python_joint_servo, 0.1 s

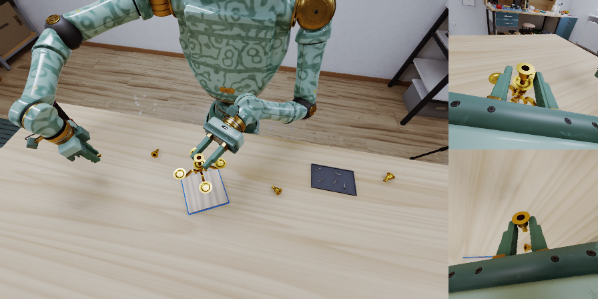R joints 86 53 -87 74 -114 100 37, 537 -361 95, -12 18 -98, -75 -66 -3, 20. L joints 24 14 -40 120 8 -55 -144, 534 5 190, 86 -47 -20, -49 -87 -7, 36. Torso joints 281. Base. Camera 827 130 690, -56 -12 -82, -21 98 0
right.servo_j([1.507, 0.922, -1.526, 1.284, -1.986, 1.738, 0.652])
right.gripper.move(0.020)
left.servo_j([0.421, 0.236, -0.702, 2.098, 0.136, -0.952, -2.520])
left.gripper.move(0.036)
torso.move(0.281)
base.move(0.000, 0.000, 0.000)

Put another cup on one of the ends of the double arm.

right.servo_j([1.519, 0.928, -1.527, 1.299, -1.988, 1.750, 0.656])
right.gripper.move(0.017)
left.servo_j([0.410, 0.245, -0.701, 2.119, 0.138, -0.961, -2.517])
